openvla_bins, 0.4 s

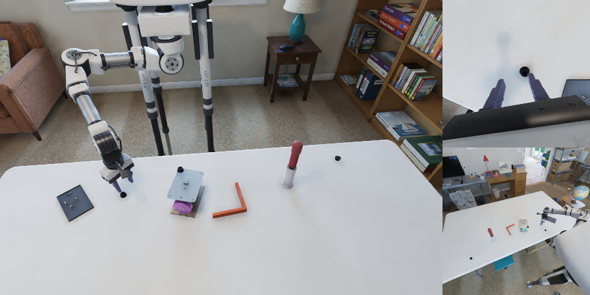R -384 146 1015, 2 72 69, -58 57 -58, 48. Base. Camera 851, -1 -73 -69

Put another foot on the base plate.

116 142 126 128 130 131 112 128 128 128
